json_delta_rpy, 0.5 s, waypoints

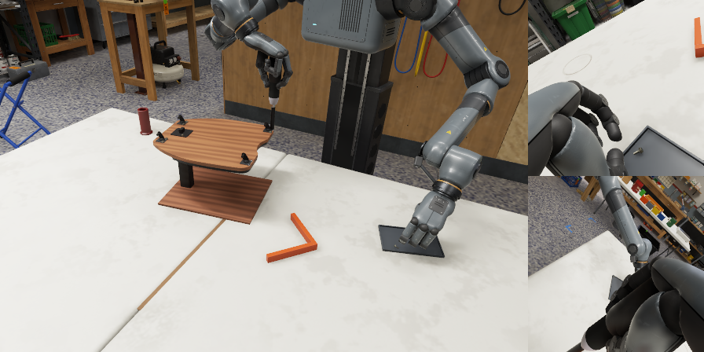R 440 19 1084, -2 9 -100, -38 92 9, 18, tips 8 30 122, 25 65 124, 6 63 124, -14 43 57. L 447 462 795, 11 -21 -97, -98 -18 -7, 0, tips 17 -34 107, 25 -58 108, 6 -44 75, -13 -41 66. Base. Camera 1197 638 1406, -64 -55 -54, -66 75 2

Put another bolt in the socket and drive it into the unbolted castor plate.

{"right": {"position": {"x": 1.0, "y": -1.0, "z": -13.2}, "rotation": {"roll": -0.4, "pitch": 0.7, "yaw": 0.0}, "grip": 0.02, "thumb": {"thumb_x": 12.3, "thumb_y": 34.9, "thumb_z": -15.4}, "index": {"index_x": -1.0, "index_y": -13.2, "index_z": -4.2}, "middle": {"middle_x": 0.0, "middle_y": -15.4, "middle_z": -7.2}, "ring": {"ring_x": 0.1, "ring_y": 0.0, "ring_z": -0.1}}, "left": {"position": {"x": 1.5, "y": 0.2, "z": -1.2}, "rotation": {"roll": 0.0, "pitch": 0.1, "yaw": 0.0}, "thumb": {"thumb_x": 0.1, "thumb_y": 0.1, "thumb_z": 0.0}, "index": {"index_x": 0.3, "index_y": 0.0, "index_z": 0.0}, "middle": {"middle_x": 0.0, "middle_y": -0.1, "middle_z": -0.6}, "ring": {"ring_x": -0.1, "ring_y": 0.0, "ring_z": -0.2}}}
